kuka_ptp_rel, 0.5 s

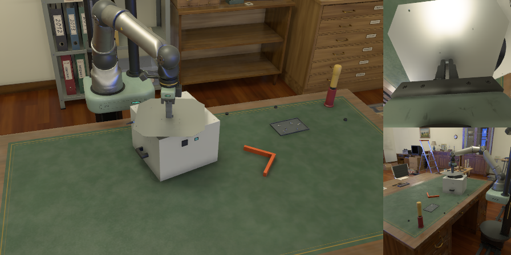R joints 4 36 34 74 -20 76 -43, 608 164 238, 0 0 -100, -95 30 0, 8. Torso joints 430. Base. Camera 1854 -133 1065, -79 24 -57, 28 96 2

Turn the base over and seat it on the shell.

PTP_REL {A1 1.51, A2 1.94, A3 3.59, A4 -1.48, A5 -2.84, A6 1.07, A7 -18.57}
GRIP(0.0)
